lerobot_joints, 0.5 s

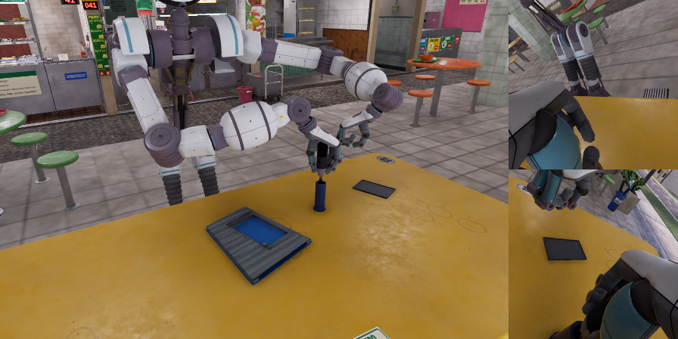R joints 73 0 -71 89 47 -71 8, 585 343 930, 2 -5 -100, 35 94 -4, 23, tips 21 29 153, 33 71 154, 9 75 155. L joints 55 77 -48 90 110 -102 -124, 480 560 932, 0 0 -100, 71 71 0, 0, tips 24 -44 133, 27 -73 135, 9 -54 92. Torso joints 517. Base. Camera 1529 -368 1458, -83 38 -42, 43 90 -3
{"right_j1.pos": 73.1, "right_j2.pos": 0.2, "right_j3.pos": -71.4, "right_j4.pos": 89.0, "right_j5.pos": 47.0, "right_j6.pos": -70.6, "right_j7.pos": 8.1, "right_grip.pos": 19, "right_thumb_x.pos": 20.9, "right_thumb_y.pos": 29.3, "right_thumb_z.pos": 152.7, "right_index_x.pos": 32.9, "right_index_y.pos": 70.6, "right_index_z.pos": 153.9, "right_middle_x.pos": 9.0, "right_middle_y.pos": 74.6, "right_middle_z.pos": 154.5, "left_j1.pos": 54.9, "left_j2.pos": 76.7, "left_j3.pos": -47.9, "left_j4.pos": 90.5, "left_j5.pos": 109.9, "left_j6.pos": -101.6, "left_j7.pos": -123.8, "left_grip.pos": 0, "left_thumb_x.pos": 24.3, "left_thumb_y.pos": -43.7, "left_thumb_z.pos": 132.8, "left_index_x.pos": 26.8, "left_index_y.pos": -73.5, "left_index_z.pos": 135.1, "left_middle_x.pos": 9.0, "left_middle_y.pos": -54.1, "left_middle_z.pos": 92.4, "t1.pos": 517.4, "forward.pos": 0.0, "left.pos": 0.0, "turn_left.pos": 0.0}

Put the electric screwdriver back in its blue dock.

{"right_j1.pos": 72.0, "right_j2.pos": 0.3, "right_j3.pos": -71.9, "right_j4.pos": 88.0, "right_j5.pos": 46.2, "right_j6.pos": -69.1, "right_j7.pos": 7.4, "right_grip.pos": 7, "right_thumb_x.pos": 23.4, "right_thumb_y.pos": 61.3, "right_thumb_z.pos": 142.7, "right_index_x.pos": 30.2, "right_index_y.pos": 55.3, "right_index_z.pos": 147.7, "right_middle_x.pos": 7.8, "right_middle_y.pos": 56.7, "right_middle_z.pos": 145.9, "left_j1.pos": 54.8, "left_j2.pos": 76.7, "left_j3.pos": -47.9, "left_j4.pos": 90.5, "left_j5.pos": 109.9, "left_j6.pos": -101.5, "left_j7.pos": -123.8, "left_grip.pos": 0, "left_thumb_x.pos": 24.3, "left_thumb_y.pos": -43.6, "left_thumb_z.pos": 132.8, "left_index_x.pos": 27.6, "left_index_y.pos": -73.0, "left_index_z.pos": 135.3, "left_middle_x.pos": 8.9, "left_middle_y.pos": -54.9, "left_middle_z.pos": 91.8, "t1.pos": 517.6, "forward.pos": 0.1, "left.pos": 0.0, "turn_left.pos": 0.0}
